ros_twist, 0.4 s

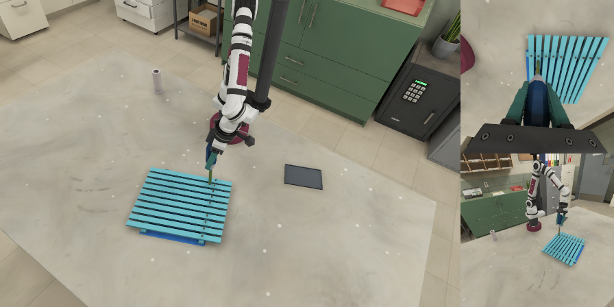R 301 106 159, 9 -23 -97, 94 34 0, 34. Camera 809 435 902, -59 -30 -75, -54 84 9

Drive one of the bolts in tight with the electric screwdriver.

twist: {linear: {x: -0.042, y: 0.008, z: 0.015}, angular: {x: 0.00, y: 0.00, z: 0.00}}
gripper: {position: 0.000}
